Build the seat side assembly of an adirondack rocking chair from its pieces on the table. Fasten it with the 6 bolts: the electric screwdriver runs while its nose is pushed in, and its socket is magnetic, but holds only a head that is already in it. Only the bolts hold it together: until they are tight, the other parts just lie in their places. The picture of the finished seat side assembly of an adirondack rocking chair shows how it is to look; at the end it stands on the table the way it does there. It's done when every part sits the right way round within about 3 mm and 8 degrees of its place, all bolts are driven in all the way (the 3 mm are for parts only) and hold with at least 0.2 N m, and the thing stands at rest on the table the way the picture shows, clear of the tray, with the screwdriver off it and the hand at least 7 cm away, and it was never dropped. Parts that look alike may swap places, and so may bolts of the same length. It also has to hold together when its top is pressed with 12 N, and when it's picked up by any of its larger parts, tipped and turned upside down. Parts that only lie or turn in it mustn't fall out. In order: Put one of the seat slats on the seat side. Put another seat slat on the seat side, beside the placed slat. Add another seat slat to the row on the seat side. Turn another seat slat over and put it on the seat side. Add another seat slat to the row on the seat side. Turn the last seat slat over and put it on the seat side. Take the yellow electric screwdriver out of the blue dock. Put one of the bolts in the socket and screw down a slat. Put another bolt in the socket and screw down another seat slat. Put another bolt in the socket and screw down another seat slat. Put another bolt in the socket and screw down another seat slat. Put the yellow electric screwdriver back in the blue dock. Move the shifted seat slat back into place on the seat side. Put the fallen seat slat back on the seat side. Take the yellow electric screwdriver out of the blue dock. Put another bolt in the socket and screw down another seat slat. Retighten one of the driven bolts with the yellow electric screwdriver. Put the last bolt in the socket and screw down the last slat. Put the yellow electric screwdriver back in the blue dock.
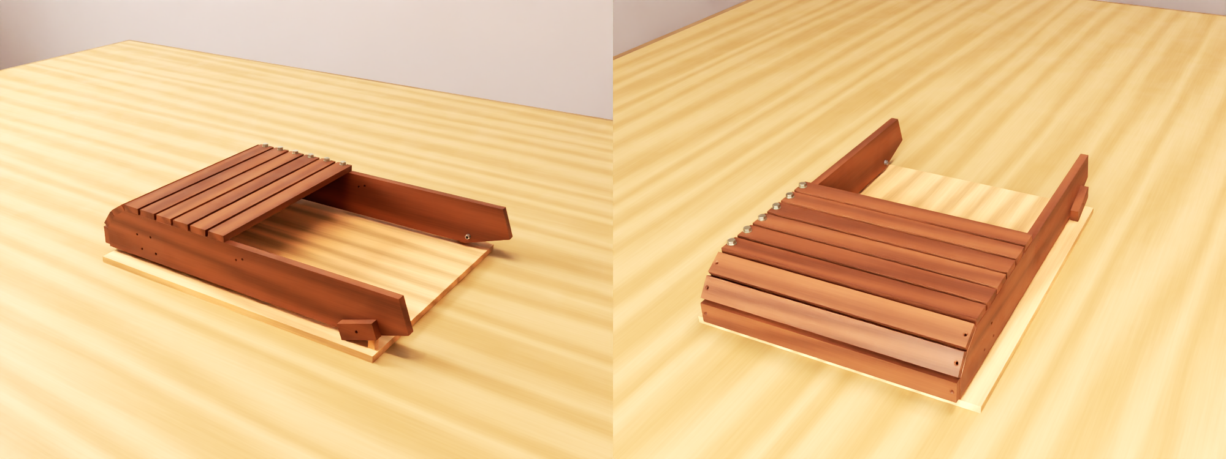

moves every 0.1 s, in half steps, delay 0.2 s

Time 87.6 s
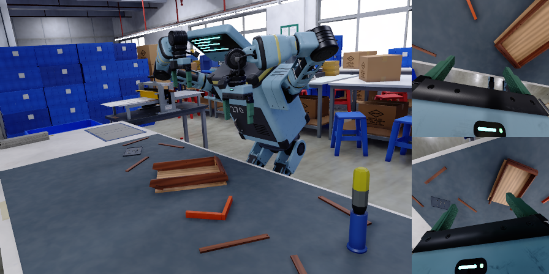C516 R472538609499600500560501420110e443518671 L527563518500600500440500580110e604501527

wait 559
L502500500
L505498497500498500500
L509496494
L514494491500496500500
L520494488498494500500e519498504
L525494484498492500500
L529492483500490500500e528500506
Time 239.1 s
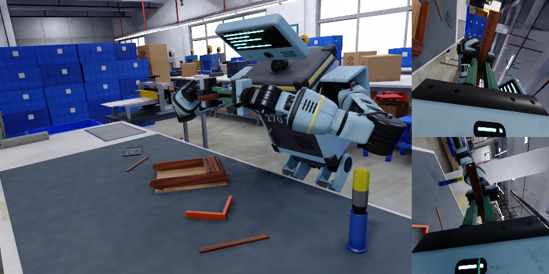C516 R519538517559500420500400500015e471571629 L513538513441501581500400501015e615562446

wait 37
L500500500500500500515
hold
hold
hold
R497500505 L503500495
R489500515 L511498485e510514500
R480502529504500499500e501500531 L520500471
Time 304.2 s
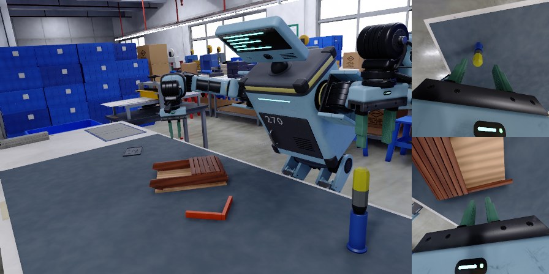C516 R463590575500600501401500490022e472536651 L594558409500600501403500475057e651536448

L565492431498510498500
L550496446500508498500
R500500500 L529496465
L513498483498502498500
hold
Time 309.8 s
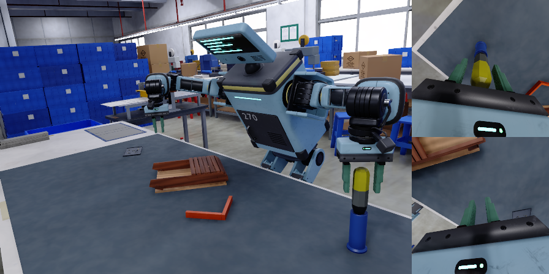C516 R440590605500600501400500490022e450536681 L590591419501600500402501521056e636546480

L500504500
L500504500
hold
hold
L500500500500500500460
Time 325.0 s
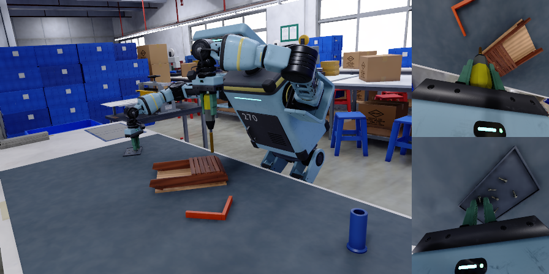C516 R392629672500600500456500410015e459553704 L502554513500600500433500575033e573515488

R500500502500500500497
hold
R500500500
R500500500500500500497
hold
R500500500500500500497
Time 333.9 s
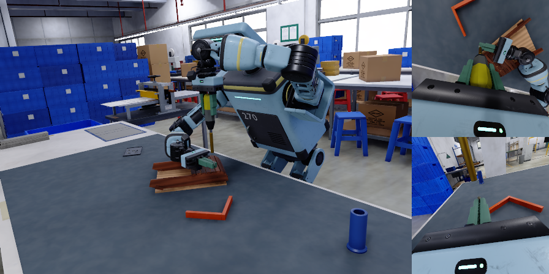C516 R503602512567505426426500433002e464595630 L502554513500600500433500575033e573515488

L502522500
L502516500
L502510500
L500504500
L500502500
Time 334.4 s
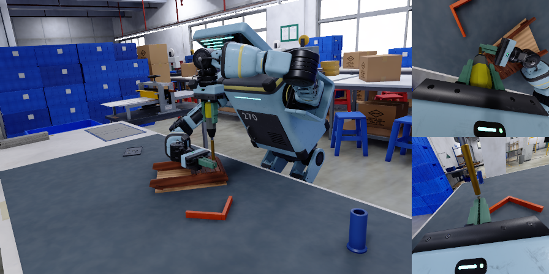C516 R503602512567505426426500433002e464595630 L502562512500600500433500575033e574519486

hold
L500502500
L500504500
R500498500 L500508498
L500512498
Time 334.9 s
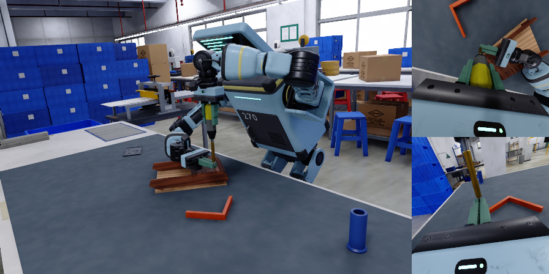C516 R503602512567505426426500433002e464595630 L502563512500600500433500575033e574519486

L502514500
R502494500500500498507 L502512500
L502510500
R500492500498500498500
L500500500
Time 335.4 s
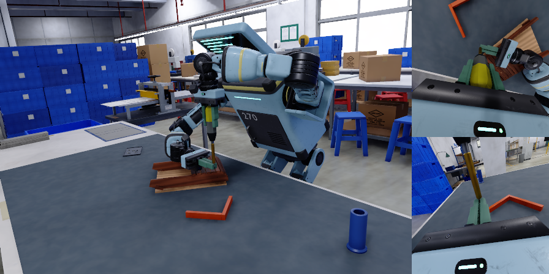C516 R503603512567506426426500433002e464594630 L502564512499600500433500575033e574520485

L500494500
L500496502
hold
L500500500
L500500500
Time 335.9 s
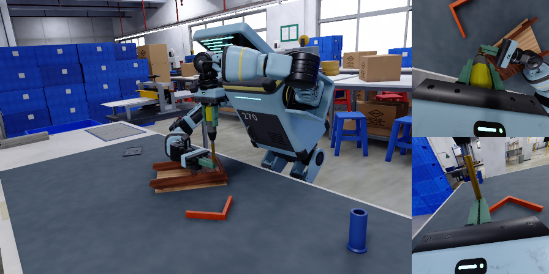C516 R503602512567506426426500433002e464594630 L503564512500600500433500574033e574520485

hold
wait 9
R500500502500500500514
R500500502500500500510
hold
hold
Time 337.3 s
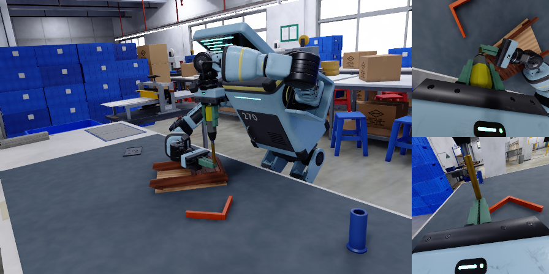C516 R503602512567506426426500433008e464594630 L503564512500600500433500575033e574520485

R497500503 L500494500
R492500508 L500488500
R483498516 L500480500
R477498527 L500470500e500482508
R474498532 L500470500
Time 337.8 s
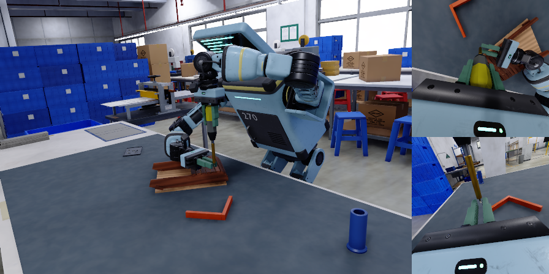C516 R502602513567506426426500433012e463594631 L503563512500600500433500574033e574520485

R477498527
R480500531503500503503e480484529 L495496505
R482504549508498508500 L486500513
R480504570513498514497 L470508531
R477506585518496517500 L451528549
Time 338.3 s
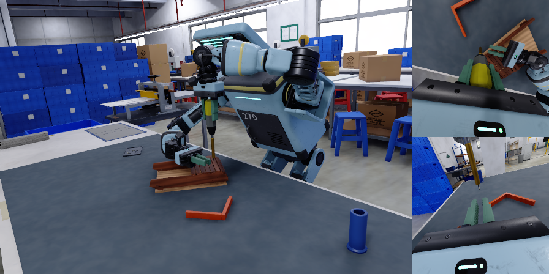C516 R496602520567507426426500433014e459593638 L502559512500600500433500575033e574517486

R475510591520496518497 L439542558e433506533
R476510589520494518500 L435542559
R478510589520494518500 L445538549
R479512591520494518500 L469540529
R479512591518494519500 L488532511
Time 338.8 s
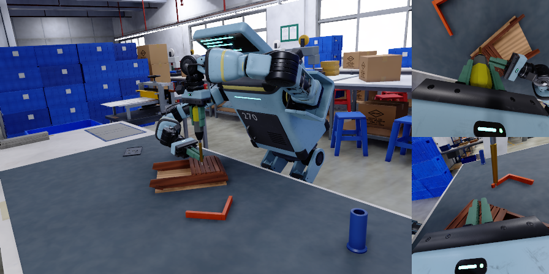C516 R489604545566531432428500430006e449576661 L487568526500600500433500575033e556520495

R481514584518496517500 L498514502
R488520566513496512503e500468545
R494524536508496507503
R496520511502498502497
R500510500
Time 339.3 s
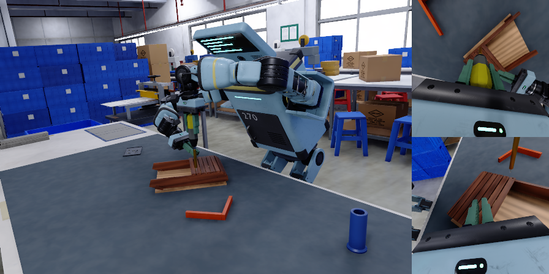C516 R485608565563549439430500428009e448567675 L485573529500600500433500575033e554522496

R502504500500500500505 L500498500
hold
hold
hold
hold
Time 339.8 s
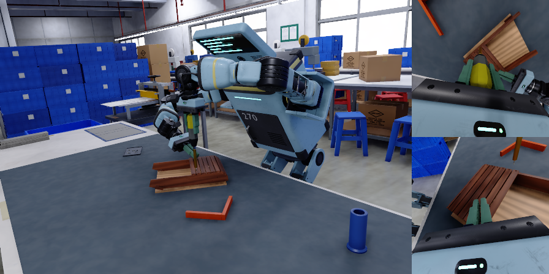C516 R484611567563550440431500428005e449568675 L485573529500600500433500575033e554522496

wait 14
L502498502
L505500503e502494502
L505502503
L505502503
L503502505
L503502505
L503502503
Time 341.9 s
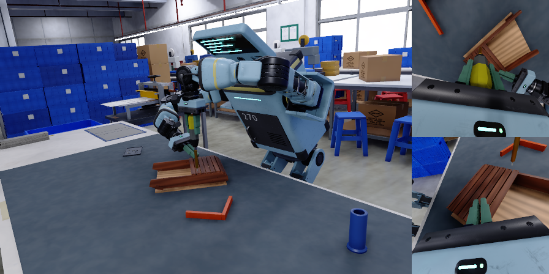C516 R484611567563550440431500428005e449568675 L486574529500600500433500575033e555522495

L502502502
L502502502
L500502502
L500502502
L500502502
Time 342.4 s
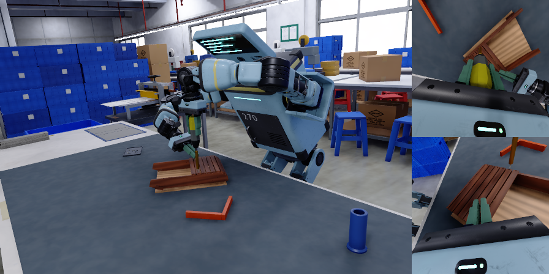C516 R484611567563550440431500428005e449568675 L486575530500600500433500575033e555522495

L500502500
hold
L500500500
L500500500
L500502500
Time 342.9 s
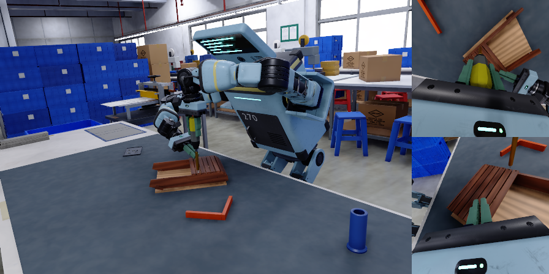C516 R484611567563550440431500428005e449568675 L486576530500600500433500575033e555523495

L502502500
L500498500
hold
hold
hold
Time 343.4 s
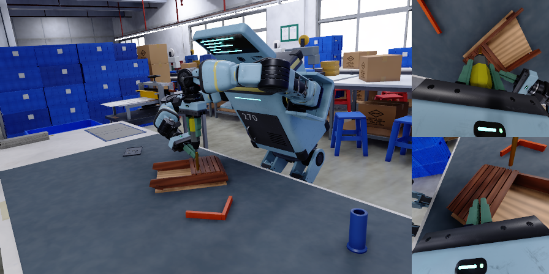C516 R484611567563550440431500428005e449568675 L486577530500600500433500575033e555523495

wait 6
L502498502
L502500502
L504500501
L504500501
L502500502
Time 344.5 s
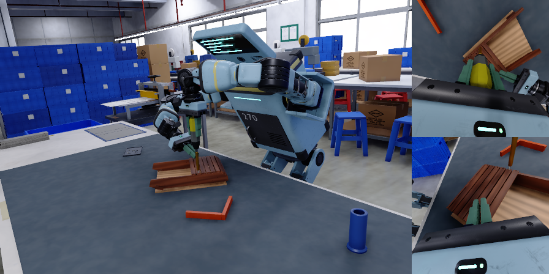C516 R484611567563550440431500428005e449568675 L486577530499600500433500575033e555523495

L500498500
hold
hold
hold
hold
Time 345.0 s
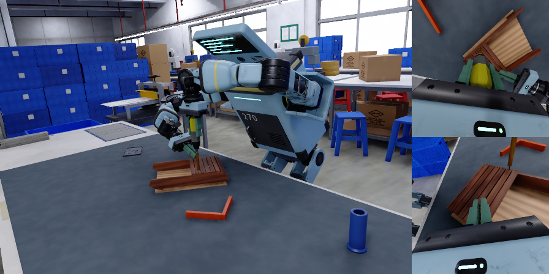C516 R484611567563550440431500428005e449568675 L487577530499600500433500575033e555523495

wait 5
L500500500502498498500
hold
L500500498
L498498498
L498498500
L501498504
L503498503
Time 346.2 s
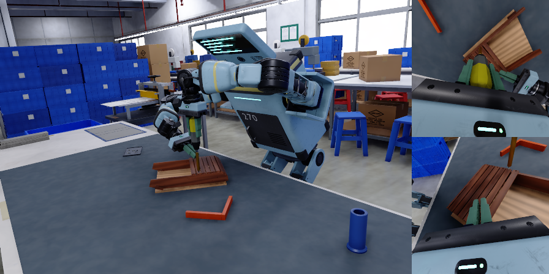C516 R484611567563550440431500428005e449568675 L486577530501600500433500574033e555524495

L504498499
hold
L500498500
L498498502
hold
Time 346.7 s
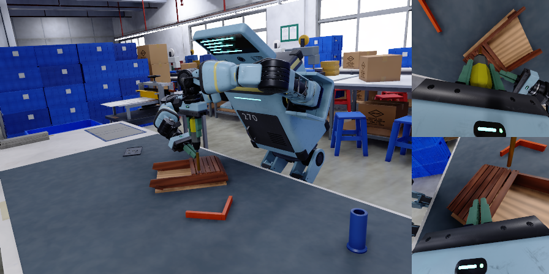C516 R484611567563550440431500428005e449568675 L487577530500600500433500574033e555524495

L500500500
L502502500
L502504500
L500502500
L498502498
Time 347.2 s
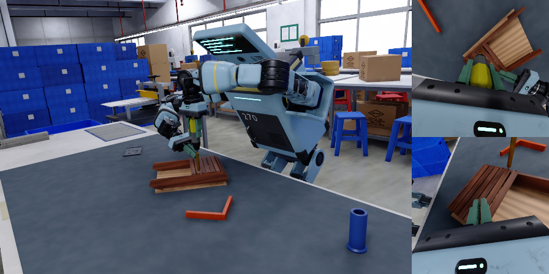C516 R484611567563550440431500428005e449568675 L487578531500600500433500574033e555524495

hold
L500498500
hold
hold
hold
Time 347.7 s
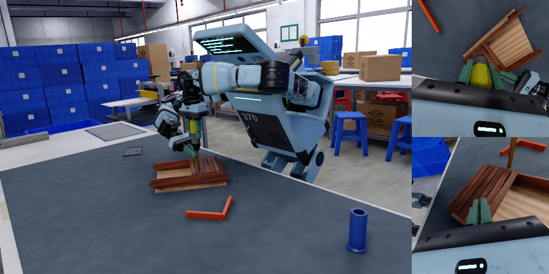C516 R484611567563550440431500428005e449568675 L487578530501600500433500574033e555524495

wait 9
L500500500498500500500
hold
L498502498
L500502498
hold
hold
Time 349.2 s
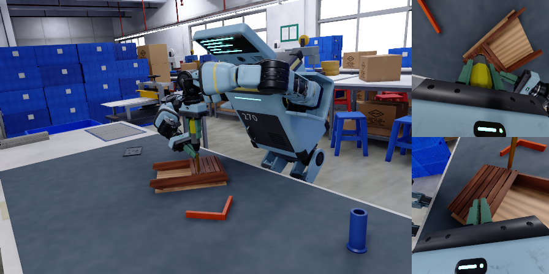C516 R484611567563550440431500428005e449568675 L486578530500600500433500574033e555524495

L500502500
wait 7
L500500500
hold
L498500500
hold
L500500502
L502500502
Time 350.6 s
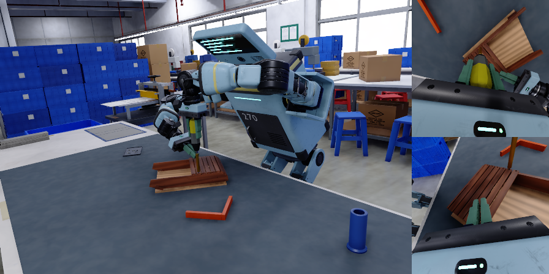C516 R484611567563550440431500428005e449568675 L486578530501600500433501574033e555524495

L503500497
hold
L500500500
L497502503
hold
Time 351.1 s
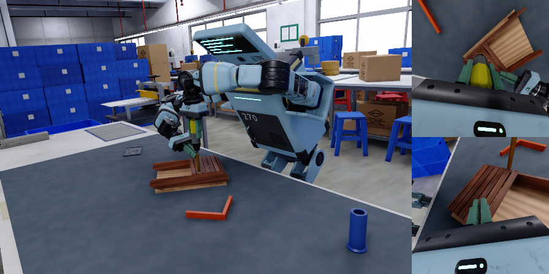C516 R484611567563550440431500428005e449568675 L487578530500600500433500574033e555524494

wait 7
L500500500
hold
L500500498
L498500498
L498500500
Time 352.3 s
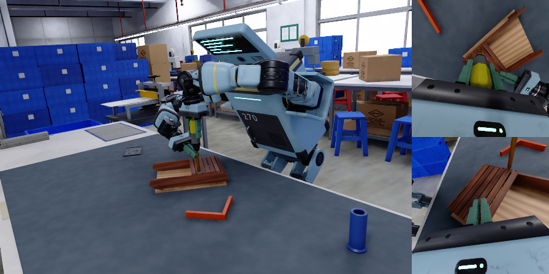C516 R484611567563550440431500428005e449568675 L486578530501600499433501574033e555524495

L501500504
L502500502500502502500
L503500497
hold
L498500500
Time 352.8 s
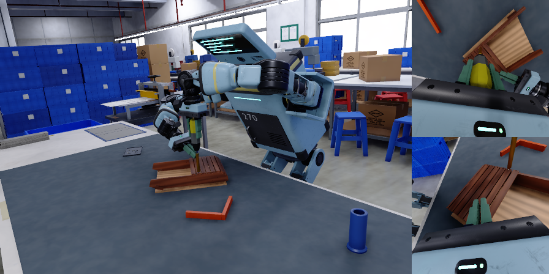C516 R484611567563550440431500428005e449568675 L487578531500600500433500575033e555524495

hold
hold
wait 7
R498506500
R496512499
R498512500
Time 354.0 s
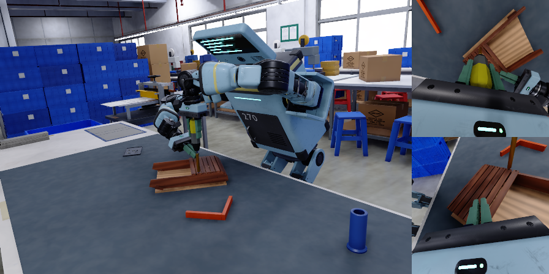C516 R484611567563550440431500428005e449568675 L487578530500600500433500575033e555525495

R500508500
R500504500 L498502500
R500504500
R500504502
R500504502 L500502500
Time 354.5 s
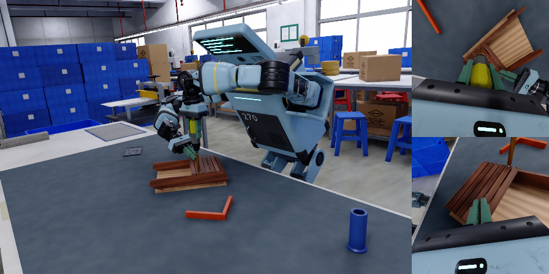C516 R484613567563550440431500428005e449569675 L486578530500600500433500574033e555525495

hold
R498502500
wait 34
R500504500 L500504500
L500506500
R500506498 L500508498
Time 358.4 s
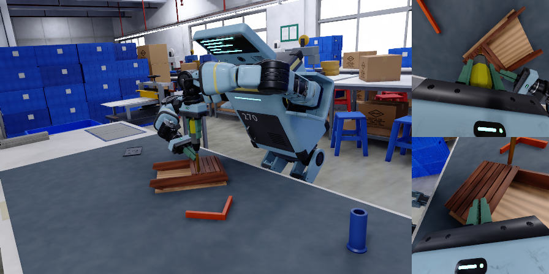C516 R484614567563550440431500428005e449570675 L486578530500600500433500575033e555525495

L500510498
L500512500
hold
L500510500
hold
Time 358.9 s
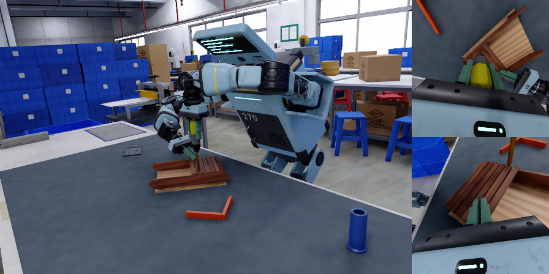C516 R484614567563550440431500428005e449570675 L487579531500600500433500575033e555525494

hold
hold
L500510498
hold
hold
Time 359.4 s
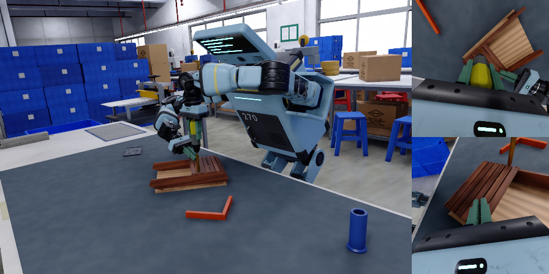C516 R484614567563550440431500428005e449570675 L487580530499600499433500575033e555525494

hold
L500510500
hold
hold
hold
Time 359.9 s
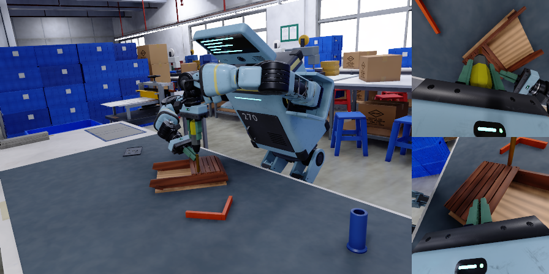C516 R484614567563550440431500428005e449570675 L487580530499600500433500575033e555525494

hold
hold
hold
L498510500
hold
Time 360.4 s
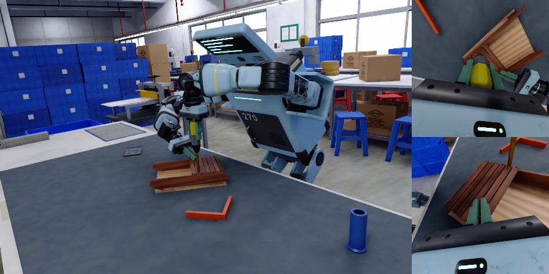C516 R484614567563550440431500428005e449570675 L487580530499600500433500575033e555525494

L500510498
hold
hold
hold
hold
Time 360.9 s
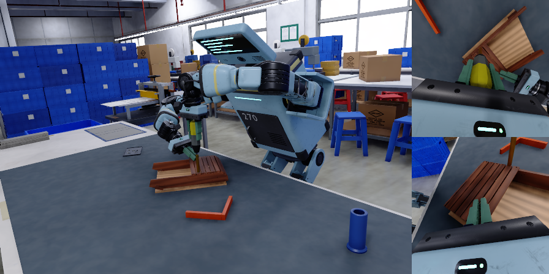C516 R484614567563550440431500428005e449570675 L487580530500600500433500575033e555526494

hold
L500510498
hold
hold
hold
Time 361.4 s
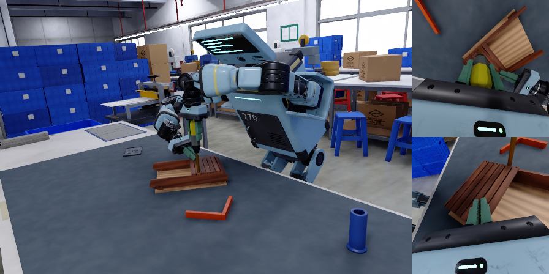C516 R484614567563550440431500428005e449570675 L487580530500600500433500575033e555526494

hold
L500510498
hold
hold
L500510500
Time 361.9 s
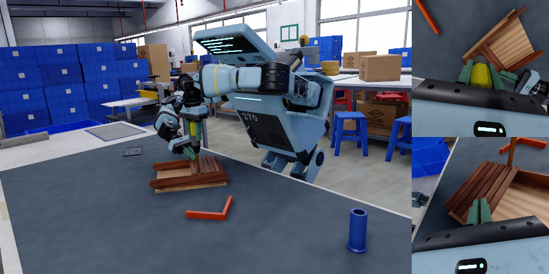C516 R484614567563550440431500428005e449570675 L486581530500600500433500575033e555526494

hold
hold
hold
hold
hold
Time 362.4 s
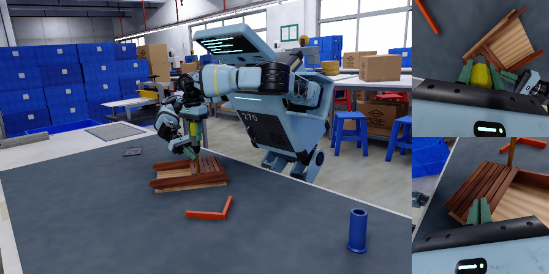C516 R484614567563550440431500428005e449570675 L487581530499600500433500575033e555526494

hold
hold
hold
hold
hold
